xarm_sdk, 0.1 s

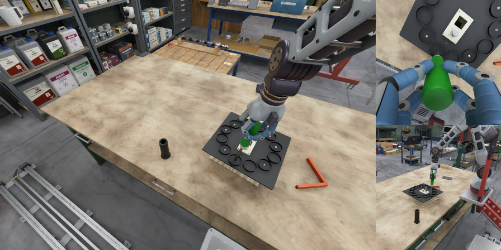R 638 211 276, 1 6 -100, 50 -87 -5, 11, tips 21 -14 144, 18 14 144, -18 4 141, -18 -6 142. Base. Head 30 48. Camera 247 229 684, 58 33 -74, 50 -87 0
arm.set_servo_cartesian([638.5, 210.7, 276.3, -177.4, -2.1, 29.6])
arm.set_gripper_position(77)
arm.move_thumb(20.7, -13.7, 143.6)
arm.move_index(18.4, 13.8, 144.1)
arm.move_middle(-18.4, 4.1, 141.3)
arm.move_ring(-18.4, -6.4, 142.0)
base.move(0.0, 0.0, 0.0)
head.move(29.7, 48.0)

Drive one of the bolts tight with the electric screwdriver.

arm.set_servo_cartesian([635.3, 218.5, 276.7, -179.6, -1.8, 29.7])
arm.set_gripper_position(0)
arm.move_thumb(18.8, 12.0, 128.8)
arm.move_index(18.4, -26.0, 118.3)
arm.move_middle(-18.4, -25.0, 119.6)
arm.move_ring(-18.4, 25.1, 119.4)
base.move(0.0, 0.1, 0.0)
